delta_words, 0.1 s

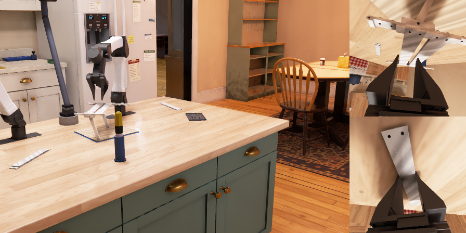R -942 535 1403, -3 98 -20, 98 0 -17, 30. L -373 379 1821, -3 80 -60, 100 0 -6, 36. Camera 548, 0 25 97, 100 0 0

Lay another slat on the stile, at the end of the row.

R right 7 up 10 away 7 cw 1 close 10 L right 0 open 1
